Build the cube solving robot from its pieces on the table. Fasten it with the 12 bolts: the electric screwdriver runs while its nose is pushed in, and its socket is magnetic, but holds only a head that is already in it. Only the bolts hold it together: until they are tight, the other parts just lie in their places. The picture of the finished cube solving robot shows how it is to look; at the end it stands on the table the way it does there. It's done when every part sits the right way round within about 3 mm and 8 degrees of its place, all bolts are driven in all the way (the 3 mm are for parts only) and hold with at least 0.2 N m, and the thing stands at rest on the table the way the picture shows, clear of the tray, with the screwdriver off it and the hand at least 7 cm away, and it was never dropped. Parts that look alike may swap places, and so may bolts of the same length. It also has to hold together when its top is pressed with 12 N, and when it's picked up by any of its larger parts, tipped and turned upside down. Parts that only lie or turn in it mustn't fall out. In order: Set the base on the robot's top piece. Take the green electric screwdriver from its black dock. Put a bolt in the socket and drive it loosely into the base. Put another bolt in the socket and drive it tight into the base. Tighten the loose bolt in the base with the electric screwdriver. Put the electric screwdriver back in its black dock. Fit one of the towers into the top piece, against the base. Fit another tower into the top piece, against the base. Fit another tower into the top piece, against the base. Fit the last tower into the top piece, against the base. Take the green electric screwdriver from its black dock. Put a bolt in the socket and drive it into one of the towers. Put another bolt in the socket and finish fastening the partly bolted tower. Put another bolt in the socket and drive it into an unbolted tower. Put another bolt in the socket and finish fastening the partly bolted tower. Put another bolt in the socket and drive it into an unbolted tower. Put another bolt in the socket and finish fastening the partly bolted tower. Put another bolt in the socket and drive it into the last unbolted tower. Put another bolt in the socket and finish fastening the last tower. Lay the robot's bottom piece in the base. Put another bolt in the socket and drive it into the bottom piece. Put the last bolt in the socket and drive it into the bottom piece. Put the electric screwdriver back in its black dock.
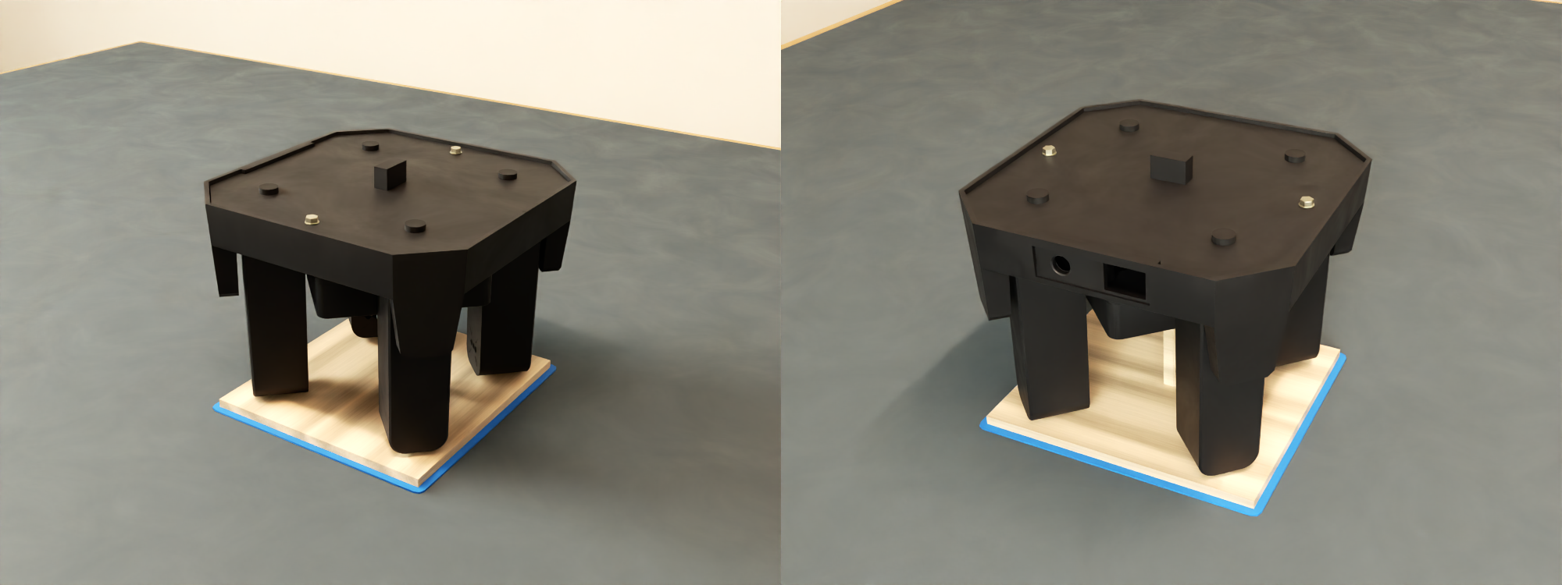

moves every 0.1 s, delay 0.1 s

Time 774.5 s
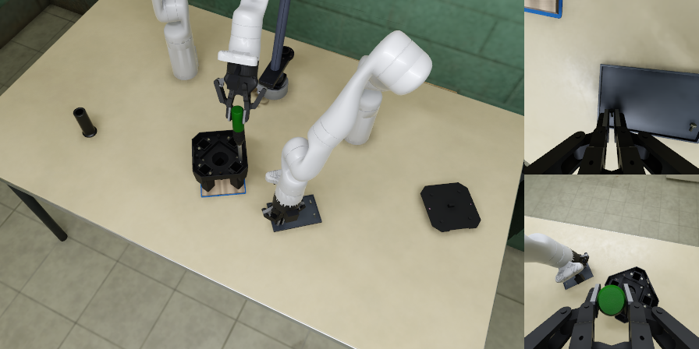C559 R488725433488585448403501525030e440635522 L516802397487599498595513529010e568657409

hold
L500499499500500498500
L500498497501500495500
L500498495501500493500
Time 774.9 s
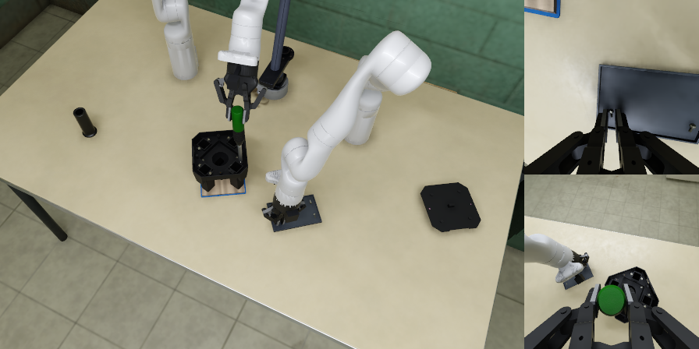C559 R488725433488585448403501525030e440635522 L516802397489599498595511529010e567658409

L500498495502500492500
L499498496501500493500
hold
hold
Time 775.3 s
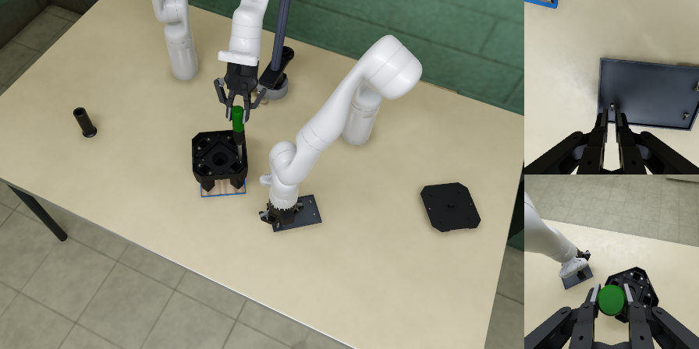C559 R488725433488585448403501525030e440635522 L516801395499600500596501529010e563659408

hold
L500500500500500500503
hold
hold
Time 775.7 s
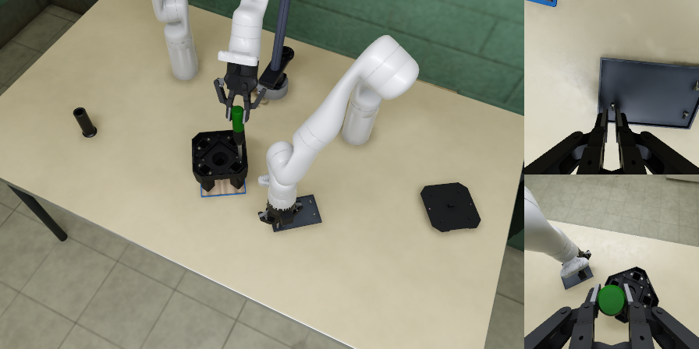C559 R488725433488585448403501525030e440635522 L516801395500600500596500530014e563659408

L500500500500500500495
hold
hold
hold
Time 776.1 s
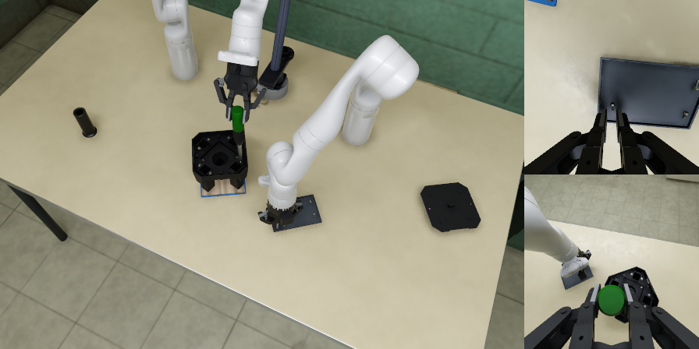C559 R488725433488585448403501525030e440635522 L516801395500600500596500530005e563659408

hold
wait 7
R500500500
R500503500
R500505500
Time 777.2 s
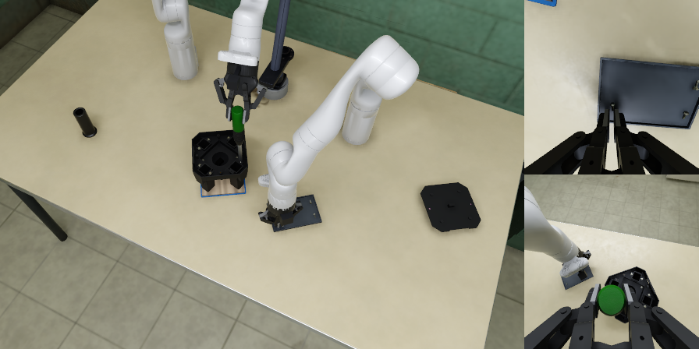C559 R488726432488585448403502525030e440635522 L516801395500600500596500530006e563659408

R500506501
R500507501
hold
R500506500
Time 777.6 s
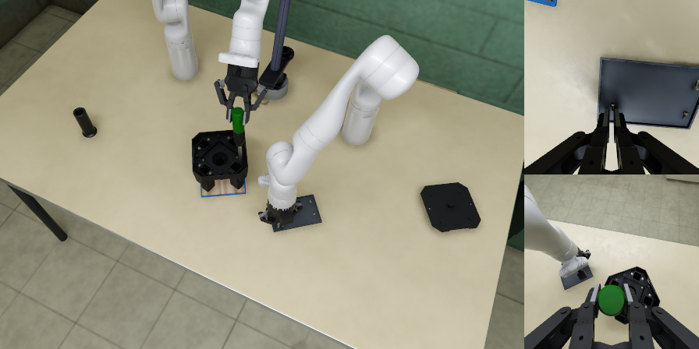C559 R488727433488585448403501525030e440635521 L516801395500600500596500530006e563659408

R500507500
R500507500
hold
R499507500
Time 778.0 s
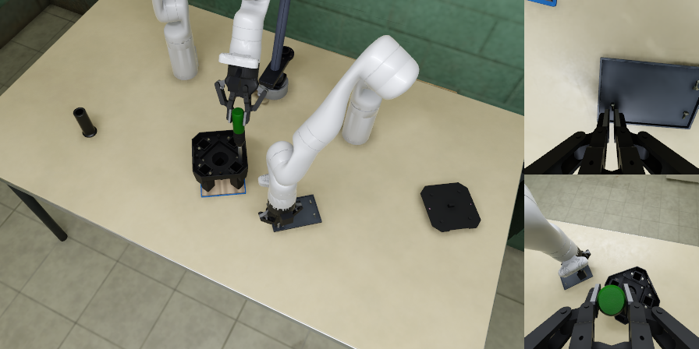C559 R488727433488585448403501525030e440635521 L516801395500600500596500530006e563659408

hold
R499507500
R499507500
hold
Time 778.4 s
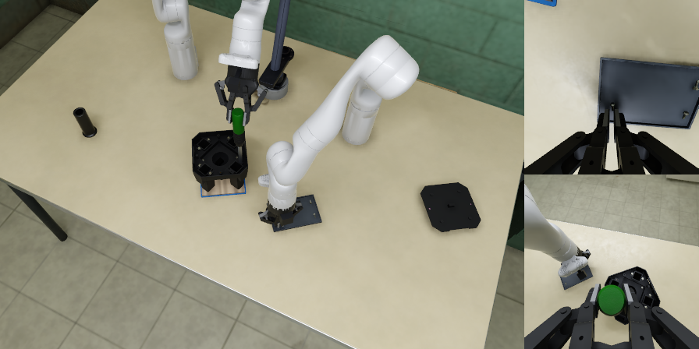C559 R488727432488585448403501525030e440635521 L516801395500600500596500530006e563659408

hold
R500507500
R500508500
hold
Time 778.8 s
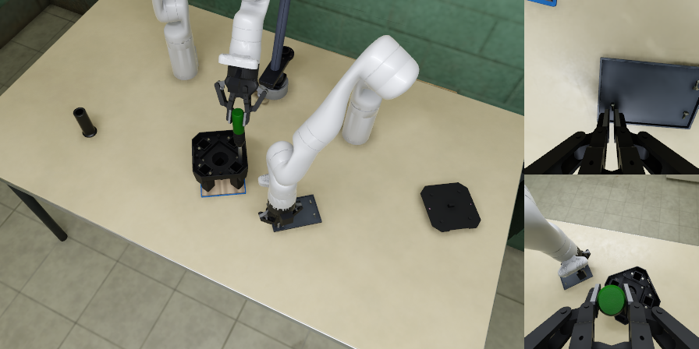C559 R488728433488585448403501525030e440635521 L516801395500600500596500530006e563659408

hold
hold
hold
hold
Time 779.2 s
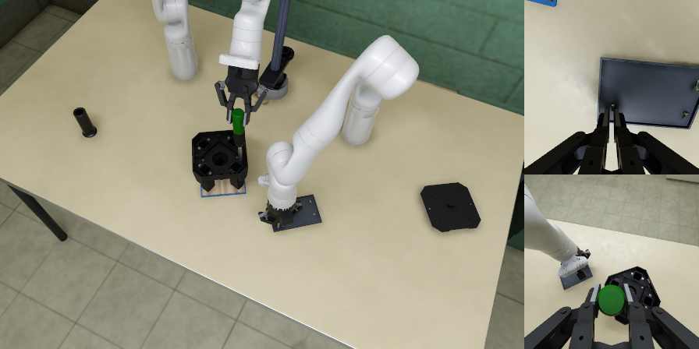C559 R488728432487585448403501525030e440635521 L516801395500600500596500530006e563659408

hold
R499508501
hold
hold
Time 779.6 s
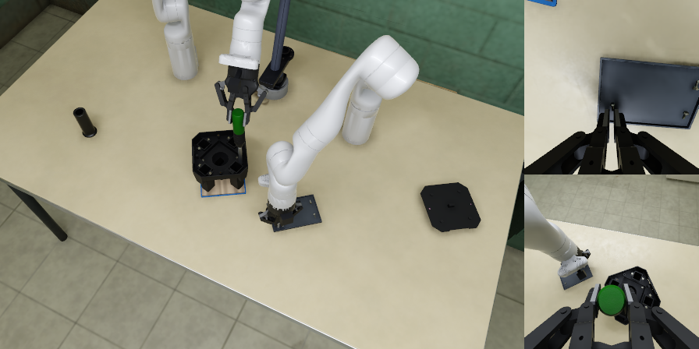C559 R488728433488584448403501525030e440635521 L516801395500600500596500530006e563659408

hold
hold
hold
hold
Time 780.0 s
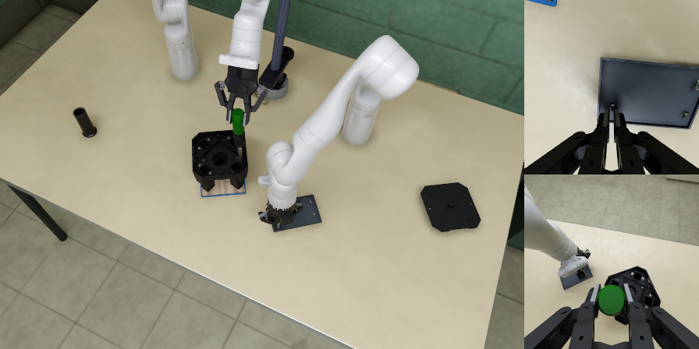C559 R488728433488585448403501525030e440635521 L516801395500600500596500530006e563659408

R500508500
hold
hold
hold
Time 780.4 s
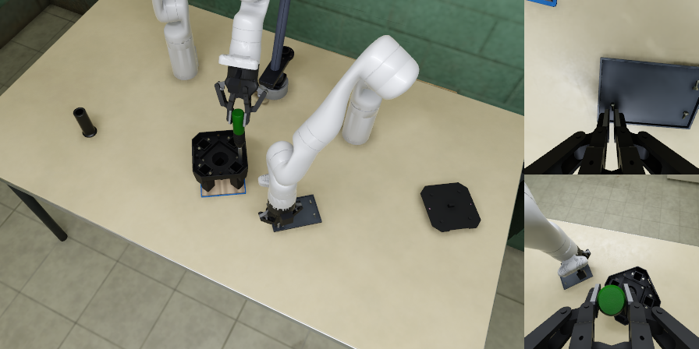C559 R488728433488585448403501524030e440635521 L516801395500600500596500530006e563659408

hold
hold
hold
hold
R499508500
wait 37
R500507500 L501501501500499500500
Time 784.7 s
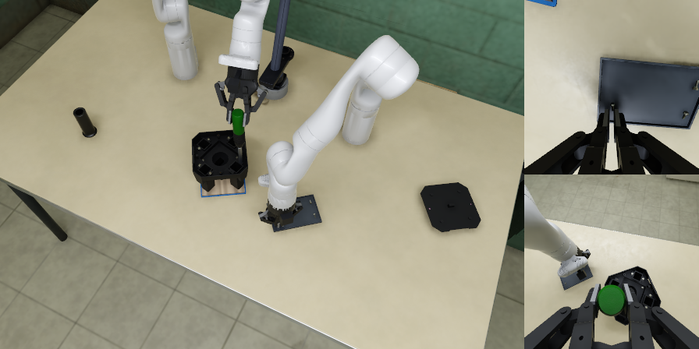C559 R488728433488585448403501525030e440635521 L516801395500600500596500530006e563659408

R500505500 L501502501500498500500
R500504501 L501503501500498500500
R500502501 L500504500
R500499501 L500504500
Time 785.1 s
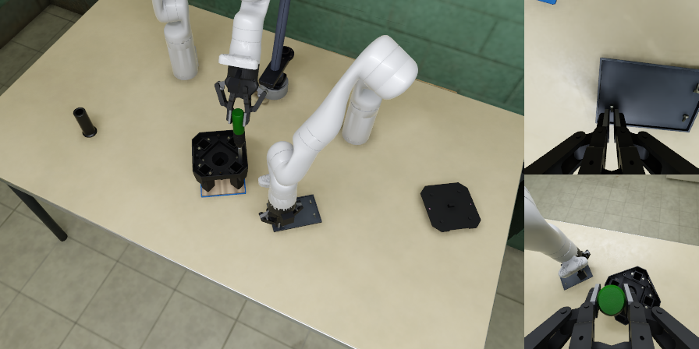C559 R488728433488584448403501525030e440635521 L516802395500600500595500532006e562660408

R500495501
R500494501
R500493501
hold
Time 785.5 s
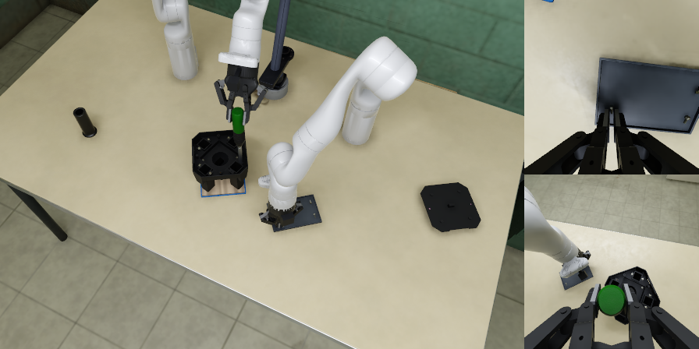C559 R488726433488585448403502525030e440635522 L516802395500600500595500532005e562660408

hold
L500500500500500500495
hold
hold
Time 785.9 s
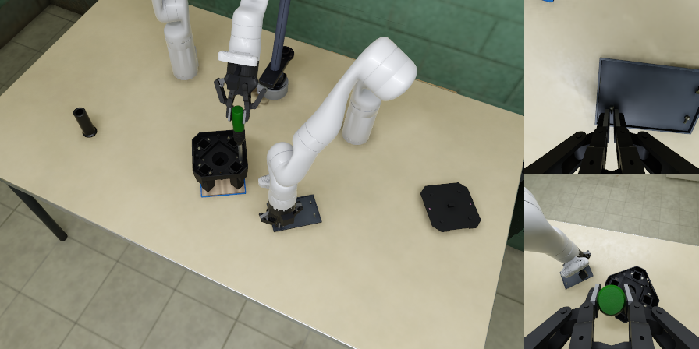C559 R488726433488585449403502525030e440635522 L516802395500600500595500532002e562660408

hold
hold
hold
hold
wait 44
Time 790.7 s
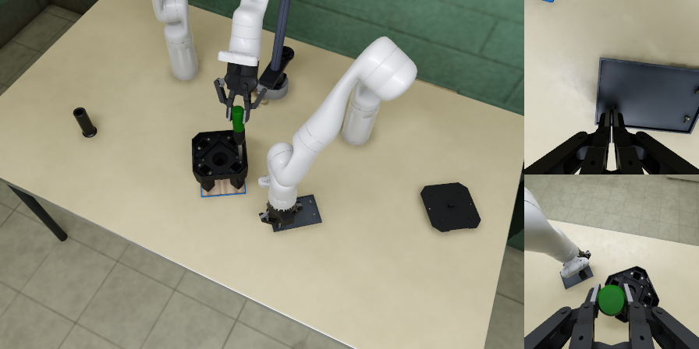C559 R488726433488585449403502525030e440635522 L516802395500600500595500532002e562660408

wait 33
R500498500
R501495499 L500497500
R502490496 L500493500501499500500
R505484489499501500500 L500487500501498502500
R509482481 L499484502503497504500
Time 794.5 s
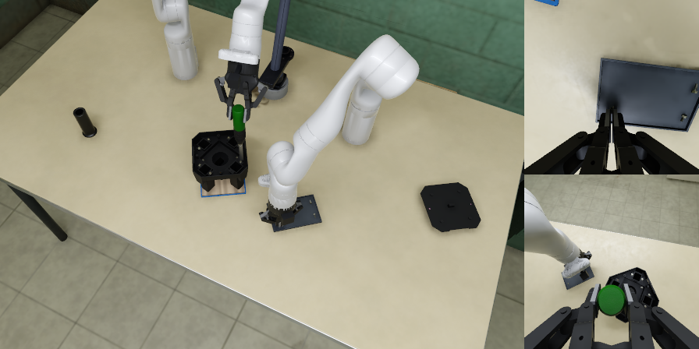C559 R489722431488585448403502526030e440635521 L516800395499600500594501533002e564658409

R515483472500502500500 L498482504505495509500
R517487466500503500500 L496482505508492513500
R517495466 L496486506512489518500
R515501470499502500500 L494489507516487521500
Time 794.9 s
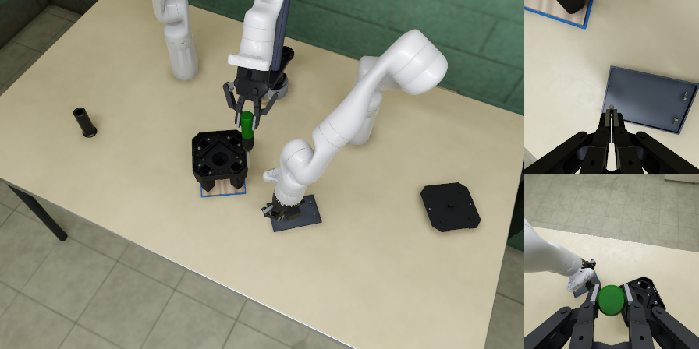C559 R496717418486585449404502528030e446641508 L515792397481598510589513544002e582657407

R511505480 L495490509518485522500
R507504488 L494488509519485522500
R503501495 L493488509521486523500
L493488509523487523500
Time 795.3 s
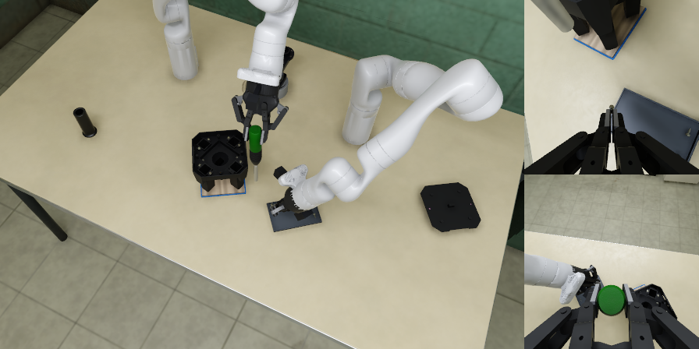C559 R499719411486585449405502530030e450644502 L512787401448581527571523567002e612673398

L493488510524489522500
L492488509524490521500
L492488509525491520500
L492487510525492520500
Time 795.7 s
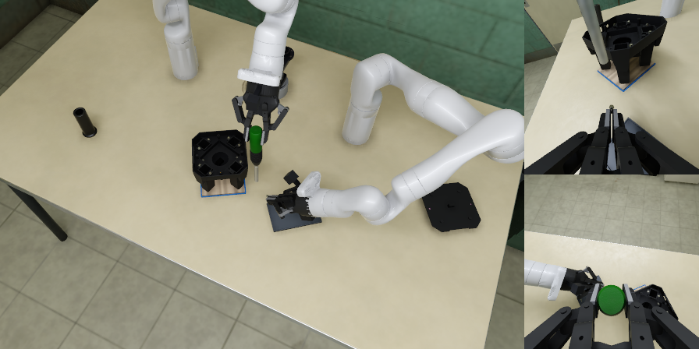C559 R499718411486585449404502530030e450644502 L509782405423550540553515584002e637705393

L490486511522494517500
L488487510518496513500
L487488510513498509500
L490490509507498505500
